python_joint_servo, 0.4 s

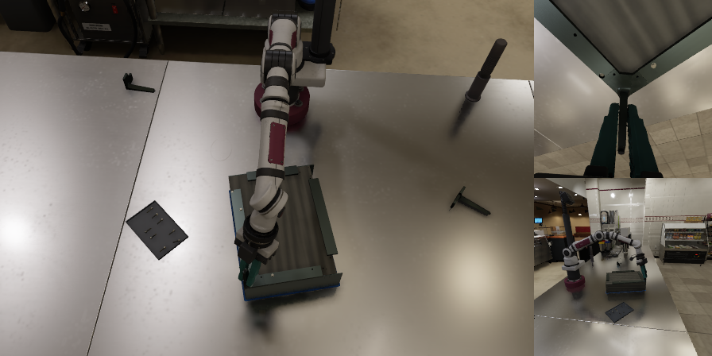R joints 0 59 51 -30 63 20, 615 -41 124, 28 -18 -94, 52 85 0, 11. Camera 981 36 1108, -54 -5 -84, -8 100 0
arm.servo_j([-0.004, 1.027, 0.889, -0.520, 1.107, 0.357])
arm.gripper.move(0.011)

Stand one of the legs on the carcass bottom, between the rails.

arm.servo_j([-0.003, 1.027, 0.893, -0.517, 1.101, 0.358])
arm.gripper.move(0.024)
